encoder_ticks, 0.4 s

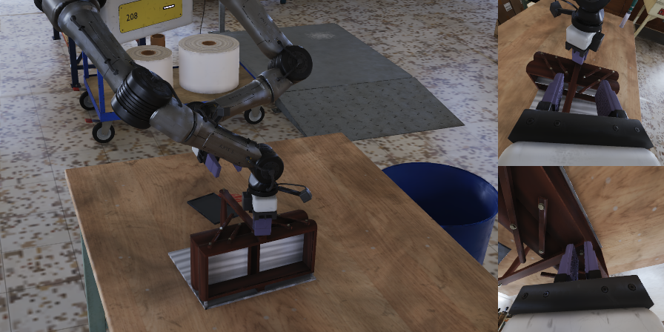R joints 67 12 -112 67 78 -57 -167, 529 -59 186, 0 0 -100, 76 -65 0, 14. L joints 41 21 -107 111 -36 -83 -82, 372 -15 277, 90 -26 -36, -28 -96 0, 54. Torso joints 599. Base. Camera 1549 -1257 1174, -59 66 -46, 74 67 2
2811,2187,770,2807,2930,1396,148,14,2514,2290,831,3315,1639,1101,1111,54,599,0,0,2048

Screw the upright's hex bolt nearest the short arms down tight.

2811,2187,771,2807,2931,1396,150,0,2514,2290,830,3315,1639,1101,1111,54,599,0,0,2048
